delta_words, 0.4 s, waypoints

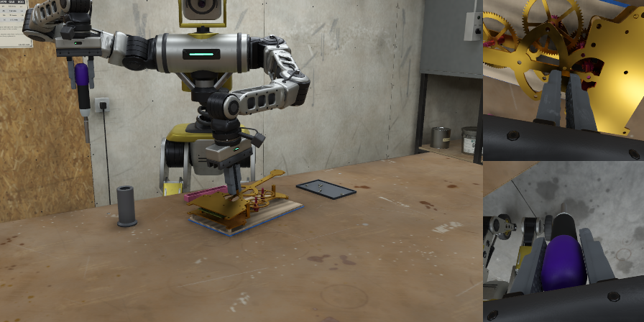R -421 138 1330, 0 100 0, -97 0 -23, 34. L -20 376 1171, 11 99 11, -69 16 -71, 7. Base. Camera 450, 0 25 97, 100 1 0

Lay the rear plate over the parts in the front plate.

R up 1 close 34 L right 1 away 1 tipnear 2 tipleft 3 close 7 B500500500
